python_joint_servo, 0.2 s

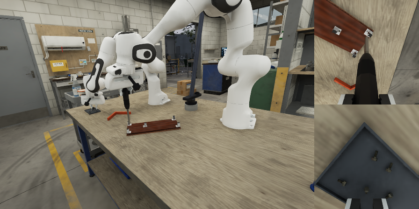R joints -2 34 -24 126 32 25 88, 533 -622 788, 1 0 -100, 66 -75 1, 15. L joints 10 14 26 118 8 41 -61, 549 -11 1005, 1 -25 -97, 100 0 1, 29. Camera 923 667 1168, -62 -72 -30, -74 67 -7
right.servo_j([-0.036, 0.602, -0.411, 2.197, 0.557, 0.437, 1.529])
right.gripper.move(0.015)
left.servo_j([0.175, 0.251, 0.454, 2.055, 0.146, 0.715, -1.064])
left.gripper.move(0.029)

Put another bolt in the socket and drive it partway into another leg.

right.servo_j([-0.019, 0.604, -0.428, 2.200, 0.578, 0.440, 1.599])
right.gripper.move(0.012)
left.servo_j([0.175, 0.249, 0.455, 2.055, 0.146, 0.716, -1.064])
left.gripper.move(0.000)
